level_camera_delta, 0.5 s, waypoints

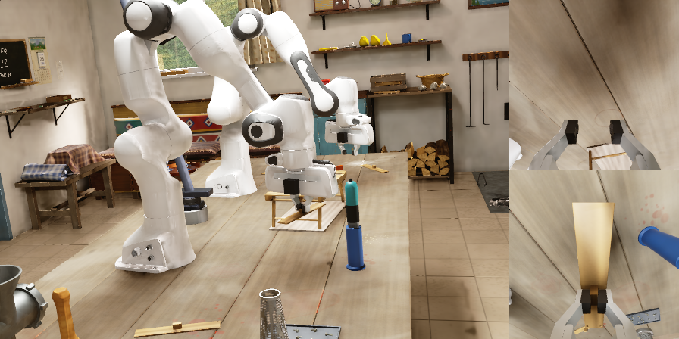R 83 426 1439, 0 100 -1, 78 0 -62, 7. L 323 452 2203, 0 100 0, 74 0 -67, 36. Camera 579, -2 22 98, 100 9 0

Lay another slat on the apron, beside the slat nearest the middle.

R518481609501429500493 L563517603500439499500
